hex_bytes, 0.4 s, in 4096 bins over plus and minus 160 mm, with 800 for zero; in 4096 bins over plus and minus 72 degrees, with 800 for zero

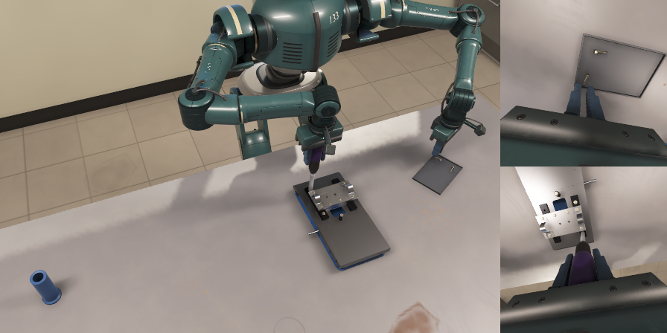R 170 902 829, -2 100 6, -93 1 -36, 34. L 597 1056 999, -1 100 0, -70 -1 -71, 11. Base. Camera 1091, 0 75 66, 100 0 0

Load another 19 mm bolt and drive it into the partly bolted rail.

7FE802812800800800FFF800800800800800800E61800800800
